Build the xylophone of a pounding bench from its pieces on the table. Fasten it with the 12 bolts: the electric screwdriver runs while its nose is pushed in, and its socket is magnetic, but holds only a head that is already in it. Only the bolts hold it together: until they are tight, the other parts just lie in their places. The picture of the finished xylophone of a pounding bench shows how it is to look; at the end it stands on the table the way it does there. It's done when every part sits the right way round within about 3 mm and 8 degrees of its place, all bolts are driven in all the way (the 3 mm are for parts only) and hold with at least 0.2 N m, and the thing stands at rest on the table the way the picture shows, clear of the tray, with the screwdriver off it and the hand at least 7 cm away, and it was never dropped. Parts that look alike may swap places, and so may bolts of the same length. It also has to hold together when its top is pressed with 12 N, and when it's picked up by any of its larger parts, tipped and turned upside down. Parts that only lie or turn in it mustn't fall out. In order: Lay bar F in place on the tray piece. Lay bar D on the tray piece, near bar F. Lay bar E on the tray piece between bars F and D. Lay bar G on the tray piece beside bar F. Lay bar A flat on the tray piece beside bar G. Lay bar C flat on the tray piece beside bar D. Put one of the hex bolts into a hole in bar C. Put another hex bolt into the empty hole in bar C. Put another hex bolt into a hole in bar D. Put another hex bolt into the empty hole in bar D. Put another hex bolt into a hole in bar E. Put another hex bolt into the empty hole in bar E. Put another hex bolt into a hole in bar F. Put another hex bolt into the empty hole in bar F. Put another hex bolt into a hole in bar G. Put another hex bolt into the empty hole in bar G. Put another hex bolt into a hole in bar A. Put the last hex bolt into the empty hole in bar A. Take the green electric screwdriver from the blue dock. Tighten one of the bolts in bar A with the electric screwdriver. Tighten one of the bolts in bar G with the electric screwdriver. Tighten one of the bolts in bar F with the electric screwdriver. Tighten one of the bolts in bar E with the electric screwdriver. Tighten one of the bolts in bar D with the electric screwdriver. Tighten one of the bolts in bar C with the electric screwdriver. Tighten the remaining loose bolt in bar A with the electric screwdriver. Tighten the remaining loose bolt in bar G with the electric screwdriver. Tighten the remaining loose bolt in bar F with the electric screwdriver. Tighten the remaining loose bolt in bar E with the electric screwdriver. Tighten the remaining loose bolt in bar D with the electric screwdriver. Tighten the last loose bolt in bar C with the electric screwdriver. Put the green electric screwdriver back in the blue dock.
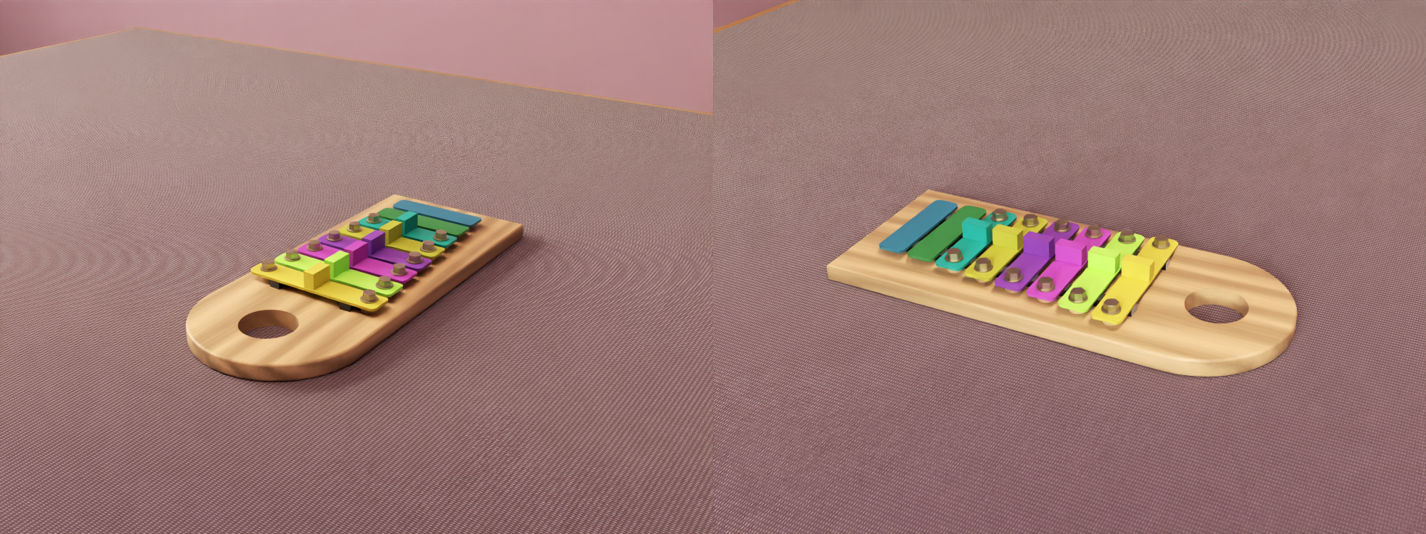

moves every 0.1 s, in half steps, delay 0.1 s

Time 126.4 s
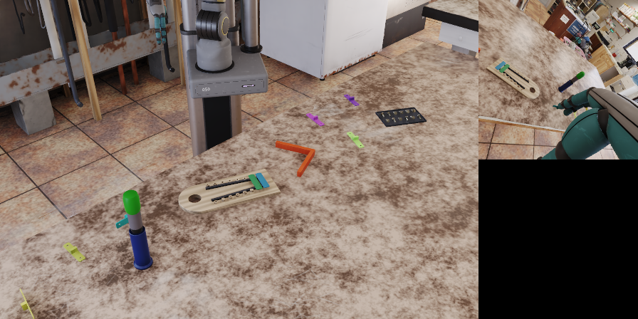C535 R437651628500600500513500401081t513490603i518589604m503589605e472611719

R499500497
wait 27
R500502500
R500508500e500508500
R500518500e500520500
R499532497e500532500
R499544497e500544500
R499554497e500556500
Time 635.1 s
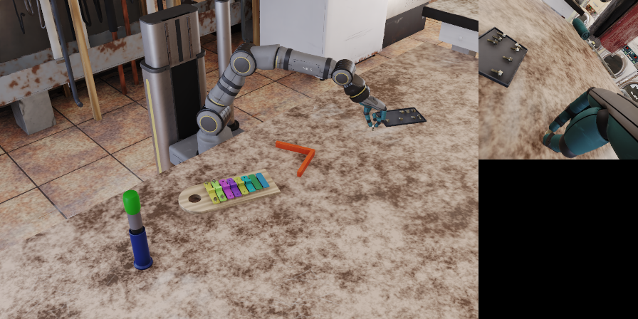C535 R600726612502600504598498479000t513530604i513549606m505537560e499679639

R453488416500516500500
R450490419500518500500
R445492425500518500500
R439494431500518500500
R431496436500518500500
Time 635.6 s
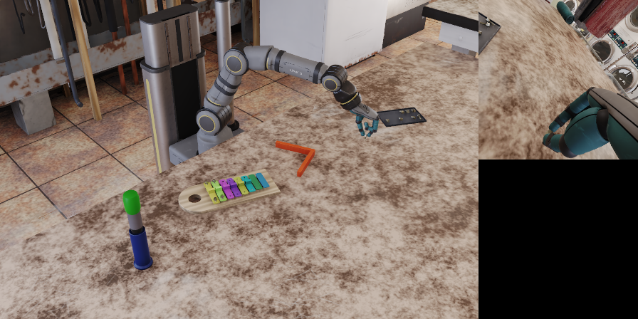C535 R591724596503600503594498467000t513530604i513549606m505537560e495677636

R427498442500520500500
R424498448500520500500
R421500448499520502500
R420500450499520502500
R419500449502520501500
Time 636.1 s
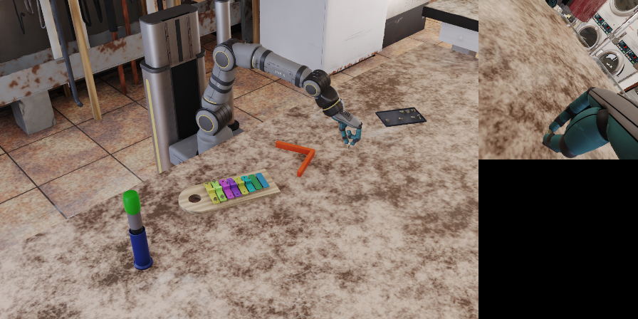C535 R574724584503600502588498453000t513530604i513549606m505537560e485673638

R419498449502520501500
R419498449502518501500
R418500451499518502500
R418500451500520500500
R418500451500520500500
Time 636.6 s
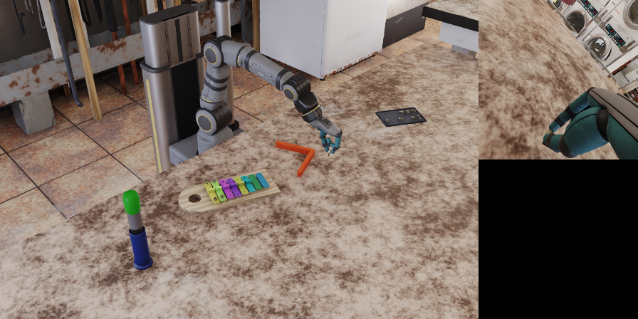C535 R558724574504600502581498442000t513530604i513549606m505537560e478672641

R419500449500520500500
R419500449500520500500
R420500447500520500500
R419500449500520500500
R418500451499520502500
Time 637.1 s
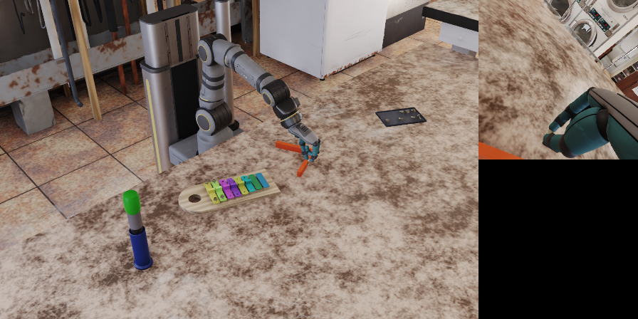C535 R543724564505600502573498432000t513530604i513549606m505537560e474671642

R415502459501520503500
R416502466501520503500
R414504476500520500500
R413506483500522500500
R410506491500522500500
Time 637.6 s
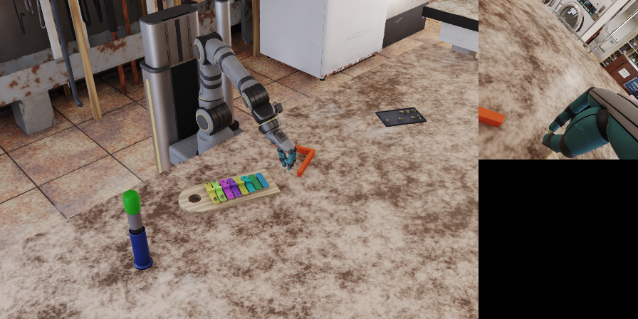C535 R525724557504600501563498422000t513530604i513549606m505537560e470671644

R408506494500522500500
R407508500500522500500
R406508502500522500500
R406510502502522501500
R406508502502524501500
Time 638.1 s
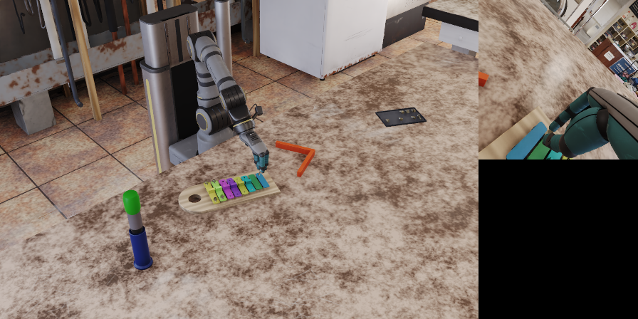C535 R505726557505600500549498413000t513530604i513549606m505537560e463671652

R407508500501522503500e475508527
R410510502499522502500
R418510500499520502500
R430508500500518500500
R444506499502514501500
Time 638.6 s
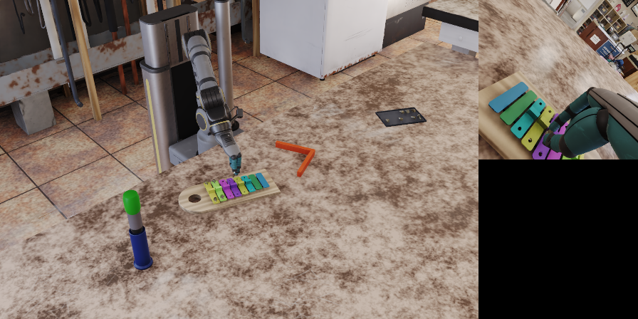C535 R487728557505600499535498406000t513530604i513549606m505537560e459673657

R461504500502510501500
R475502499
hold
hold
hold
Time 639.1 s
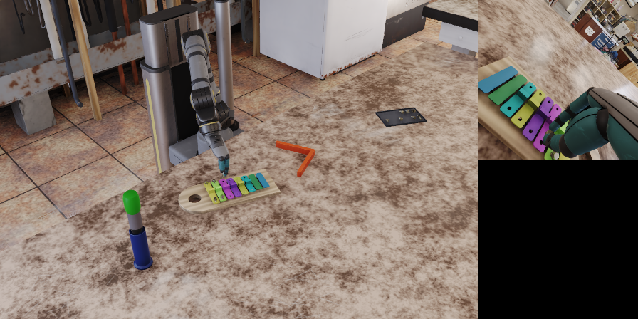C535 R482728557504600500531499405000t513530604i513549606m505537560e458673658

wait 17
R501502498
R501504498
R501508498
R501510498
R501512498
R501512498
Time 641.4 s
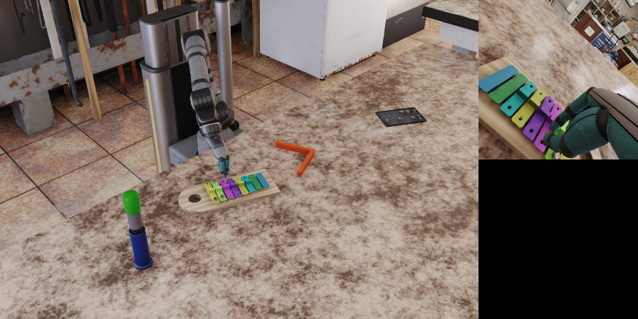C535 R482729557504600500531499405000t513530604i513549606m505537560e458673658

R501512498
hold
R501506498
R501504498
R503504499
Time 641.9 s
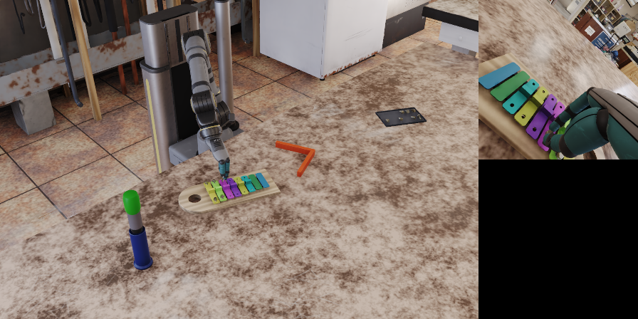C535 R482731557504600500531499405000t513530604i513549606m505537560e458673657

hold
R502502501501500498500
R500500500501500494500
R498500499504500486500
R495500497508500475500
